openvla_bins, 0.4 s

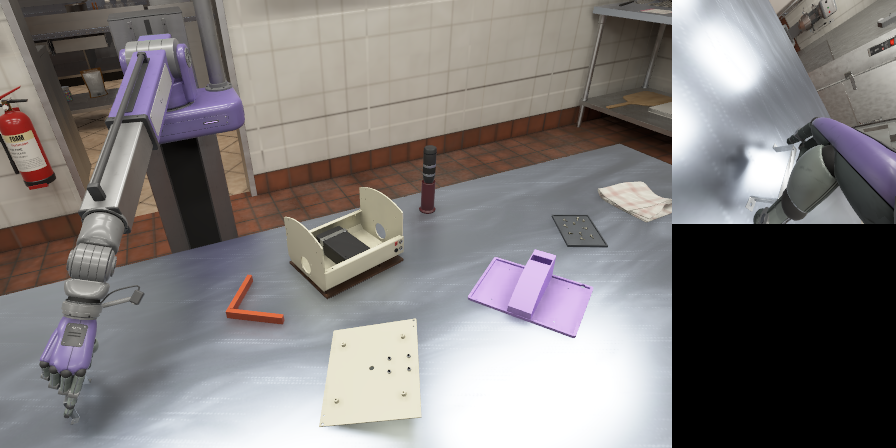R -476 300 847, -30 83 47, 15 53 -84, 61, tips 15 -7 122, 16 101 119, 7 37 87, -8 32 78, -18 32 70. Base. Camera 711, -6 -84 -53

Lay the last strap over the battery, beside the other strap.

126 128 128 135 157 80 167 128 128 128 128 128 128 128 128 128 128 128 128 128 128 128 128 128 128
